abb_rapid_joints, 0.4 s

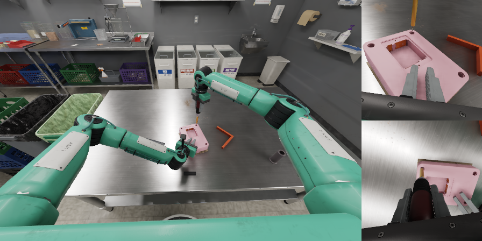R joints 79 22 -78 70 -102 94 106, 717 -132 219, -1 1 -100, -86 -51 0, 30. L joints 73 14 -120 103 -12 -63 -70, 572 -88 86, 79 -46 -41, -50 -87 0, 14. Torso joints 675. Base. Camera 138 -3 708, 70 -2 -72, -3 -100 0
T_ROB_R: MoveAbsJ [79.2,22.5,-77.7,69.9,-102.0,93.9,105.5], vmax, fine, tool0;
T_ROB_R: g_MoveTo 29.7;
T_ROB_L: MoveAbsJ [73.1,13.8,-120.1,103.0,-12.5,-62.7,-70.1], vmax, fine, tool0;
T_ROB_L: g_MoveTo 13.7;
Set_torso [675.5];
Set_base [0.0,0.0,0.0];

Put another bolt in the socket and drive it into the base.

T_ROB_R: MoveAbsJ [77.9,22.6,-78.2,70.3,-102.8,92.5,105.8], vmax, fine, tool0;
T_ROB_R: g_MoveTo 9.6;
Set_base [0.0,0.2,0.0];
